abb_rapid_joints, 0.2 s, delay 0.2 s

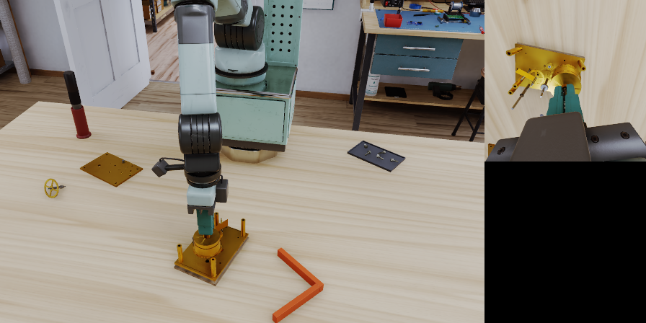R joints 5 50 12 97 -16 35 -80, 512 1 122, 0 0 -100, 99 11 0, 7. Camera 1126 196 719, -81 -16 -56, -19 98 0
MoveAbsJ [5.0,49.6,12.0,96.9,-16.1,35.2,-80.0], vmax, fine, tool0;
g_MoveTo 6.6;

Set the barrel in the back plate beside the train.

MoveAbsJ [4.6,51.7,11.4,96.6,-16.6,33.3,-79.5], vmax, fine, tool0;
g_MoveTo 0.1;
